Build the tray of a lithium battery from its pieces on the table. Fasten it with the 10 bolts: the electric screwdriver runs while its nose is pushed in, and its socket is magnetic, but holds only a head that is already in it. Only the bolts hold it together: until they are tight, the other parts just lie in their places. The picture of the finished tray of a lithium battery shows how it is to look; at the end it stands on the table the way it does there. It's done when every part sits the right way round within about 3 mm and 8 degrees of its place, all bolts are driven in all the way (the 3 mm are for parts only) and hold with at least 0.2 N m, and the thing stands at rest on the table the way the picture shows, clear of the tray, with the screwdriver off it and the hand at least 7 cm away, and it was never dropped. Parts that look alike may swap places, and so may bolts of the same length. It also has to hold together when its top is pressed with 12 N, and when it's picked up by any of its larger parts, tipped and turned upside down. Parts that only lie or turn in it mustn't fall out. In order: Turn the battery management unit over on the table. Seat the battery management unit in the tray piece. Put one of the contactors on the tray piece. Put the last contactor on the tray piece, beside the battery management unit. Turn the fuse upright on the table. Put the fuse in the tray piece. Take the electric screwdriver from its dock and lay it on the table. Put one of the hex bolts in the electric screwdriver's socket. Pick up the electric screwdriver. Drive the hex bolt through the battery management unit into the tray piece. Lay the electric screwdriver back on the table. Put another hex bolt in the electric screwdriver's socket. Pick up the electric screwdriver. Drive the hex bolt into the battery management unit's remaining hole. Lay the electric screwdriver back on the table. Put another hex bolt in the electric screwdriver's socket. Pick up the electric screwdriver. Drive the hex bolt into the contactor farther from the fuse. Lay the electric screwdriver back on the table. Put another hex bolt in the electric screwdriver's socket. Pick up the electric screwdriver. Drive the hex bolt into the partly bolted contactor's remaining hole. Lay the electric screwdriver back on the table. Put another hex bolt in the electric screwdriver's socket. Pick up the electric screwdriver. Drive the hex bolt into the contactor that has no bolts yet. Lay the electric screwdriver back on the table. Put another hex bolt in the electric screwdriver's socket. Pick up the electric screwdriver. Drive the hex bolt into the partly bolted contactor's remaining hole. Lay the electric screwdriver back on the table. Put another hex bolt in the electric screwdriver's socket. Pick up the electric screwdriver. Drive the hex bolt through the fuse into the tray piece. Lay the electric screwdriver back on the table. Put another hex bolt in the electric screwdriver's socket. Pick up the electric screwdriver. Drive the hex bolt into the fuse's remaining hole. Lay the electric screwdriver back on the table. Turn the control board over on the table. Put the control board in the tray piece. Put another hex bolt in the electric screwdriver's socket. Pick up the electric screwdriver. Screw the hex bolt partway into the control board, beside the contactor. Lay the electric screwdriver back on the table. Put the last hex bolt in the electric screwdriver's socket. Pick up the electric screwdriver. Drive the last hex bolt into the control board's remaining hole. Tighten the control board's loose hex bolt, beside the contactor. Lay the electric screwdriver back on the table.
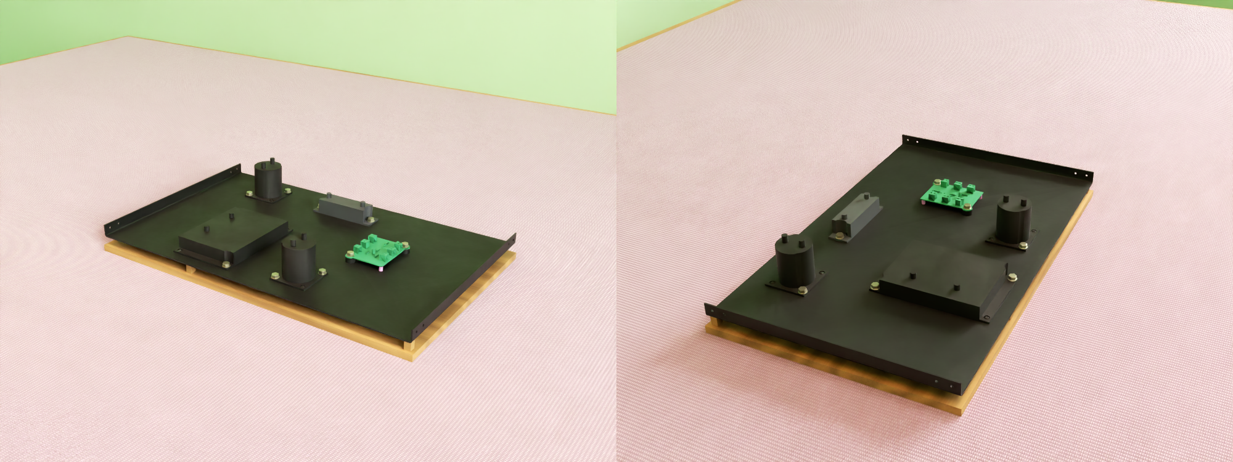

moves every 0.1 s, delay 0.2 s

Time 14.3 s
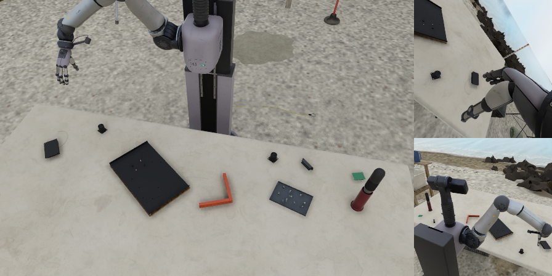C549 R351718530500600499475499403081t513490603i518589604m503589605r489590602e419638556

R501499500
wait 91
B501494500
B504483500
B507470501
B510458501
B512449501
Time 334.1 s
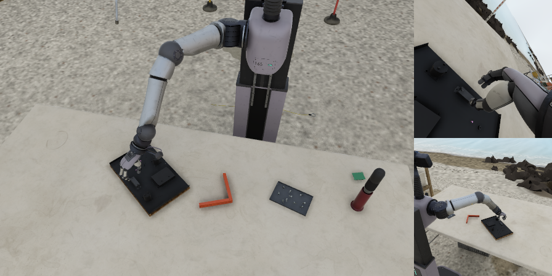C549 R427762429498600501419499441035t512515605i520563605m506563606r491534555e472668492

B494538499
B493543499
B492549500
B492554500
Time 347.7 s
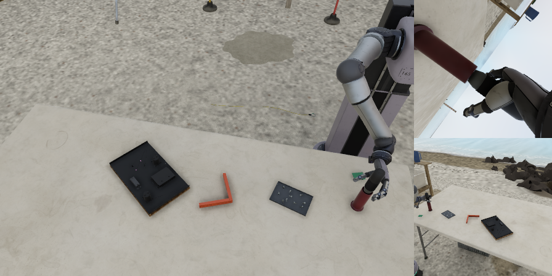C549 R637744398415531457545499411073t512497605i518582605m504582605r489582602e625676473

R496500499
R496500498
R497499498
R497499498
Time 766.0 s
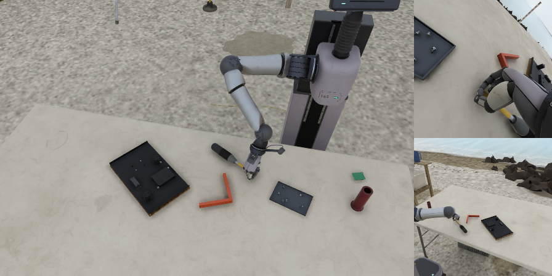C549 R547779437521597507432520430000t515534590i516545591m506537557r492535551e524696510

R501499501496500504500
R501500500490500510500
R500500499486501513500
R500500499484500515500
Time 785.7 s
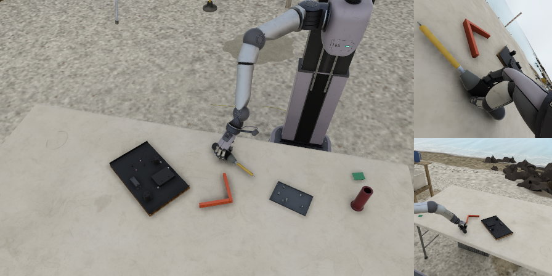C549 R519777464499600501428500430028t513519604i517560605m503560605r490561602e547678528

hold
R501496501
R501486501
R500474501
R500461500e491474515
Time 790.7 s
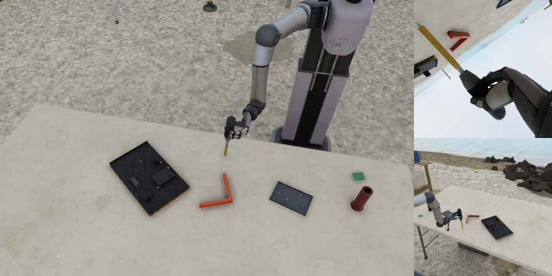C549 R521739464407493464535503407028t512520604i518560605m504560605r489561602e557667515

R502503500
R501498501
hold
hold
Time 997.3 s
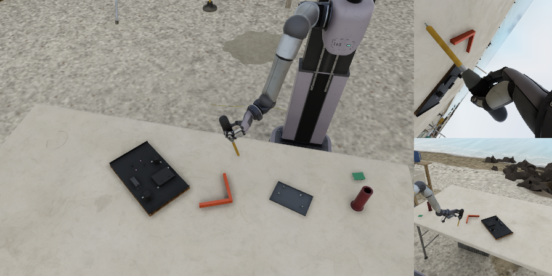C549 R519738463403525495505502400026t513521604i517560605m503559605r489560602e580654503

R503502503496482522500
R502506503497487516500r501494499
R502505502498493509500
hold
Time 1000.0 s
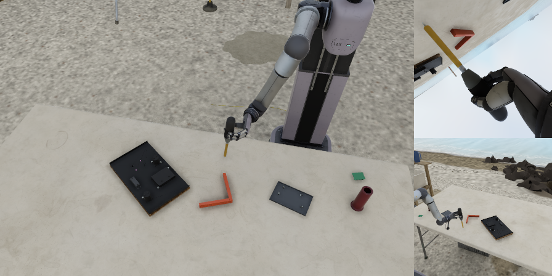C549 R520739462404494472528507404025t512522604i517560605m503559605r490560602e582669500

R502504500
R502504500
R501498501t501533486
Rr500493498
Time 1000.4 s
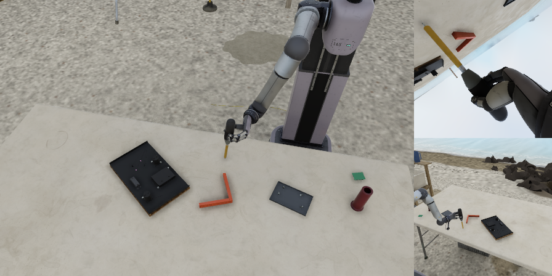C549 R520741461404495471528508404025t512522604i517560605m503559605r490560602e582670499

hold
hold
hold
hold
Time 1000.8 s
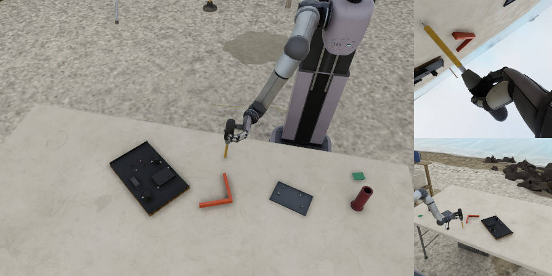C549 R520741461404495471528508404025t512521604i517560605m503559605r489559602e582670500

hold
hold
hold
hold
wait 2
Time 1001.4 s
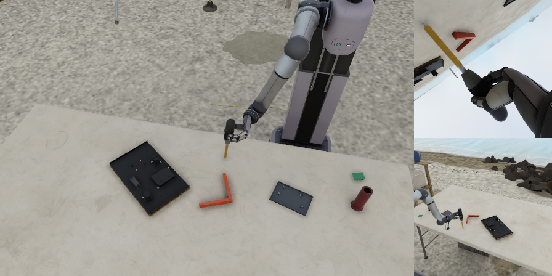C549 R520741461404495471528508404025t512521604i517560605m503559605r489559602e582669499

hold
hold
hold
Rt501527490i500487497m501486495r500495499
Rt500511497i500495499m500495498r500498500
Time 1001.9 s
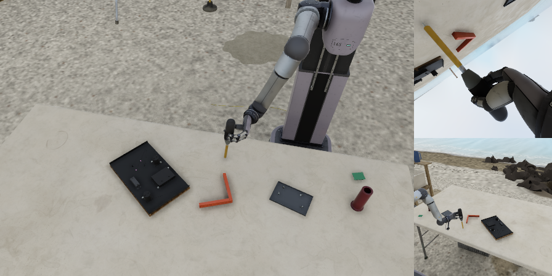C549 R520741461404495471528508404025t512521604i517560605m503559605r489559602e582669499

Rt500499500i500501500m500501500r500501500
Rt499498500i500502500m500502500r500502500
Rt499498500i500503500m500503500r500503500
Rr500503500
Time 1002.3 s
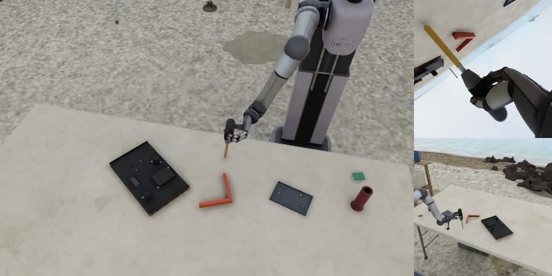C549 R520740461404495471528508404030t513519604i517562605m504560605r489561602e582669499

Rr500501500
R496500498500500497500t500498500i500499500
R489500494500500492500i500498500
R483499492499500489500
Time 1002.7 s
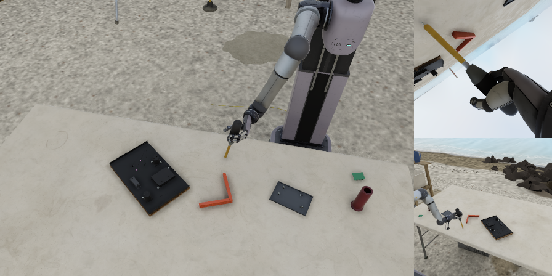C549 R519741461404496471528507404033t512518604i518564605m504562605r489563602e582669500

R482499492499500488500
R487499494499500491500
R493499497
Rt501500501
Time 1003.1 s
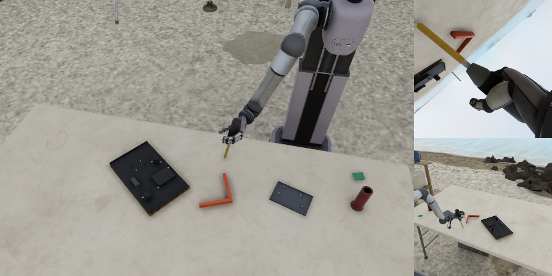C549 R513741458405508471529503404033t512516604i518562605m504562605r489563602e578667501

Rt501499501i500498501m500496500r500496500
Ri500496501m500495500r500495500
Ri500496500m500495500r500494500
Ri500493500m500495500r500494500
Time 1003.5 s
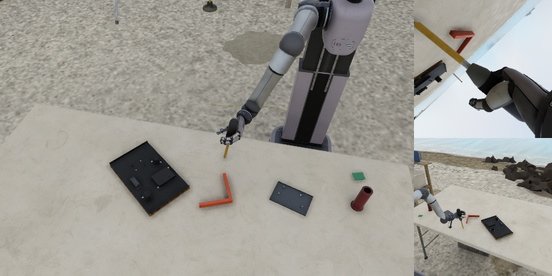C549 R513741458405509471529502404032t513515605i517560606m504560605r489560602e577667502

Ri500493500m500495500r500494500
Rm500495500r500494500
Ri500493500m500495500r500494500
Ri500493500m500495500r500494500
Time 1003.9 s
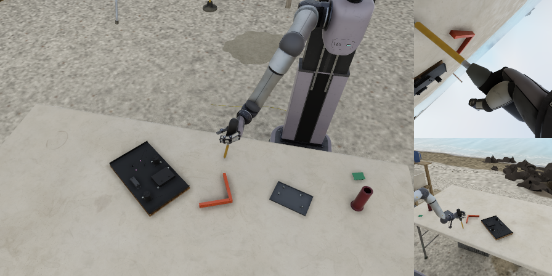C549 R513741458405509471529502404026t513515605i517553606m504554605r489553602e577667502

Ri500493500m500495500r500494500
Ri500493500m500494500r500494500
Ri500495499m500494499r500495500
Ri500498499m500494500
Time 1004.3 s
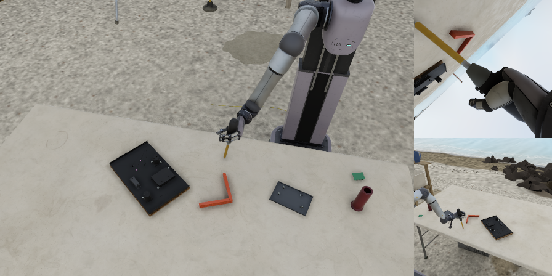C549 R513741458405509471529502404019t513515605i518546606m504548606r489546603e577667502

Rt501518497i499490496m500497498r500495499
R501499501t502533490i498483492m500495496
Rt504543482i498476487m500493494
Rt503531486i497476486
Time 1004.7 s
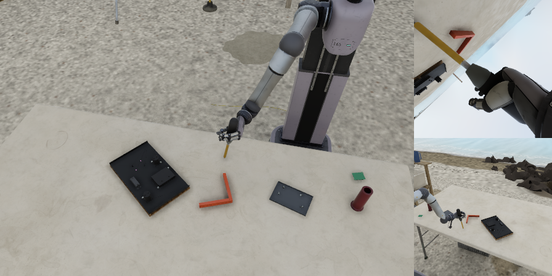C549 R513741458405509471529502404011t513519604i517543606m504542604r489541602e577667502

Rt502518492i497481489m501497498
Rt503514495
Rt503514494i498480488
hold
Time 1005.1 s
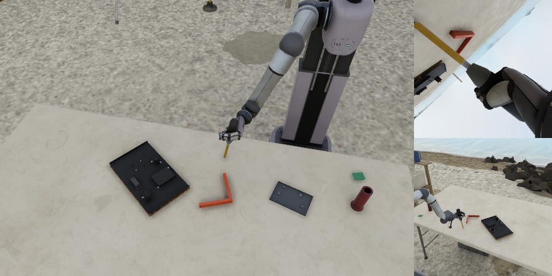C549 R513741458405509471529502404000t513535599i518540604m504538601r489539602e577667502

Ri497478487
hold
Ri498478486
Ri498481489
Rt502515494i498480488
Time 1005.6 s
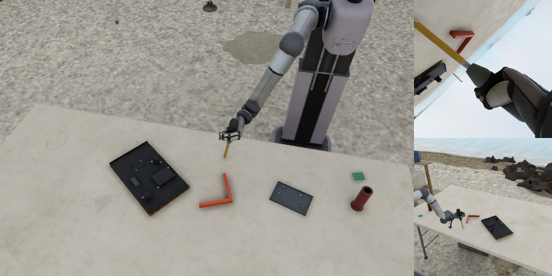C549 R513741458405509471529502404000t513535599i518539604m505538601r489539602e577667502

Ri498478486
hold
hold
hold
Rt503515494
hold
hold
Rt502514495
hold
Ri498478486
Rt503515494
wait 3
Ri498477485
hold
Rt503514495
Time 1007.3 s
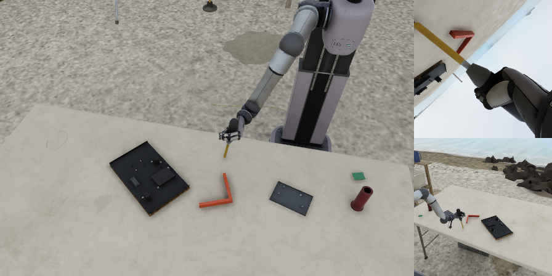C549 R513741458405509471529502404000t513534600i517538604m505538601r489539602e577667502

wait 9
R501492501
R501475502
R501458502i498476484
R502446502
R503450503t503514495
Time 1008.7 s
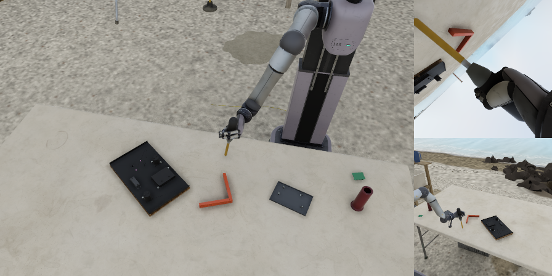C549 R513737458405509471529502404000t513534600i517538604m505538601r489539602e578665502

R502467502
hold
hold
hold
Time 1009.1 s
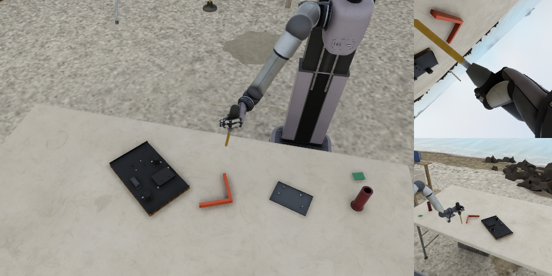C549 R513723459405509471529502404000t512534600i517538604m505538601r489539602e581651503

hold
R502497501
R502497501500500499500t503513496
B504495500
B511486500
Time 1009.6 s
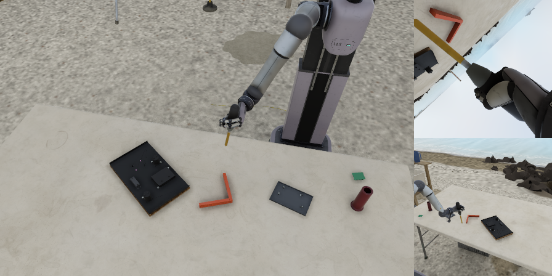C549 R513723459405509471529502404000t512534600i517538604m505538601r489539602e581650503

R499500500t503514495 B519476500
B526468500
B532461500
B536456499
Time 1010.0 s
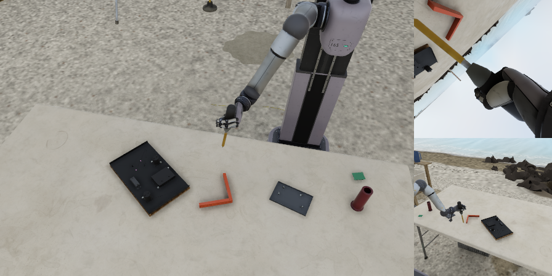C549 R505722455405509471529502404000t512534600i517538603m505538601r489539602e570650498

Ri498476483 B538452499
B539451500
B539451500
B537454500
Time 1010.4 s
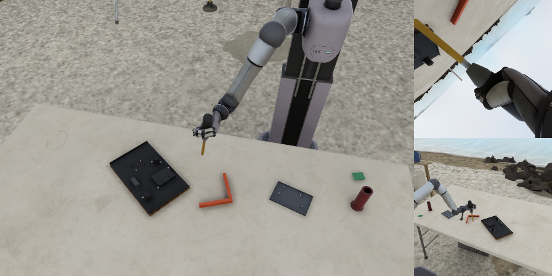C549 R482723444405510471529502404000t512534600i517538603m505538601r489539602e546650487

B533459500
B527466499
B521473499
B514482500
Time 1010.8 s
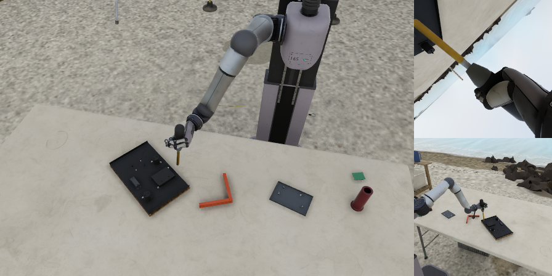C549 R459723432405510471529502404000t512534600i517537603m505538601r489539602e525650477

B506492500
hold
hold
Rt504513496
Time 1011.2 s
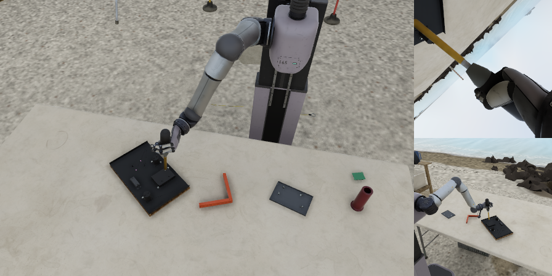C549 R451723429405510471529502404000t512534600i517537603m505538601r489539602e520650474

Ri498476483
hold
hold
Rt504514495
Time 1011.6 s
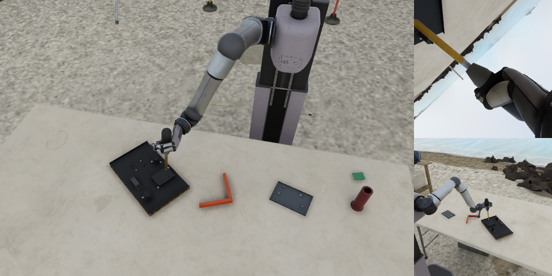C549 R452722430405510471529502404000t512533600i517537603m505538601r489539602e520650474

hold
hold
hold
hold
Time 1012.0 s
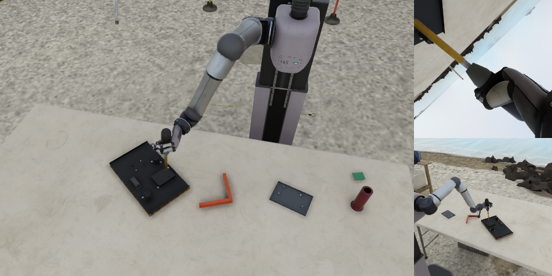C549 R452723429405510471529502404000t512533600i517537603m505538601r489539602e520650474

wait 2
R498498497500500499500
R489499487500500495500
R479500476501499491500
R472502468501499489500
R472503469501499489500
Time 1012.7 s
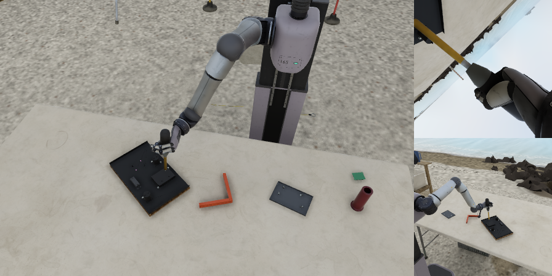C549 R449723427405512471529501404000t512533600i517537603m505538601r489539602e518651475

R482501479
hold
hold
Ri497475482
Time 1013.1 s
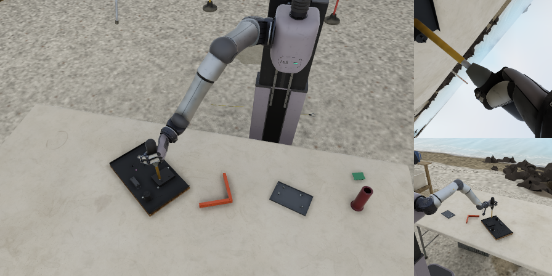C549 R440725417407522471530499405000t512533600i517537603m505538601r489539602e513655476

hold
hold
hold
R502489501
R503473500
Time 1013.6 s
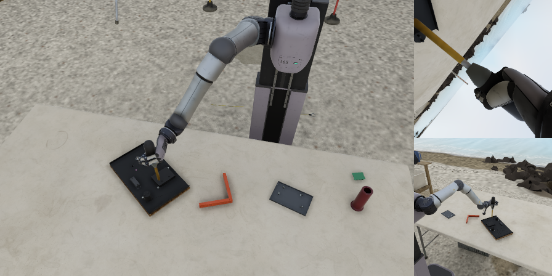C549 R440725417407523470530498405000t512533600i517537603m505538601r489539602e513655476

R503459500
R502451501i497475482
R500458502
R500473502
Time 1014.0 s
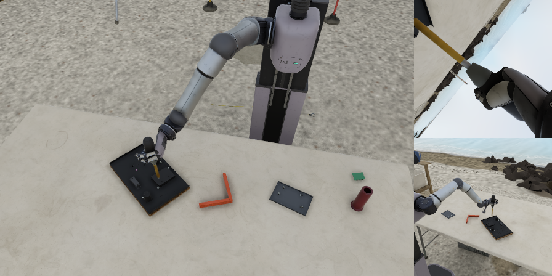C549 R441716417407523470530499405000t512533600i517537603m505538601r489539602e515646478

hold
R501496501
hold
hold
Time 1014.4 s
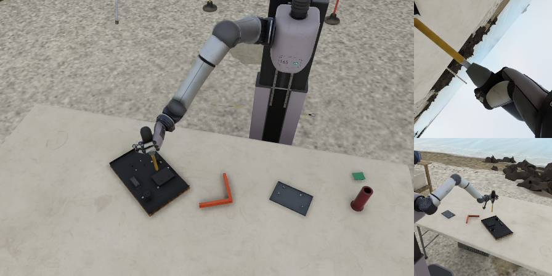C549 R440708417407523470530498405000t512533600i517537603m505538601r489539602e516642480

hold
R502497501
R502493501
R502487501
R502487501
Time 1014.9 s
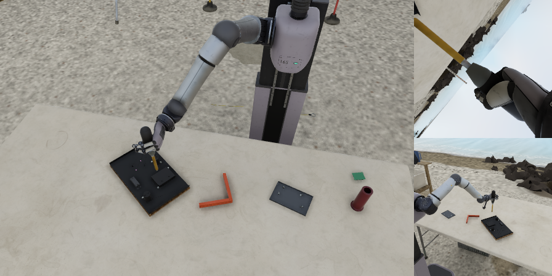C549 R440708417407523470530498405000t512533600i517537603m505538601r489539602e516642480

hold
hold
hold
hold
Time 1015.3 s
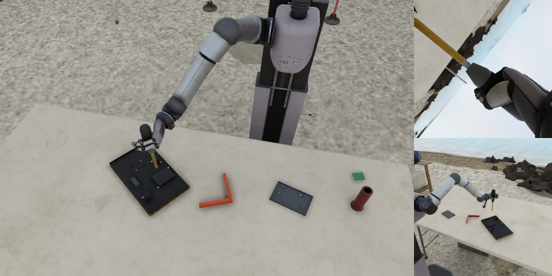C549 R440705417407523470530499405000t512533600i517537603m505538601r489539602e517640480

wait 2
R503498501
R504500500e495500503
R507505498e490501505
R511511495500499499500e485503507
R516515491500498499500e480505509
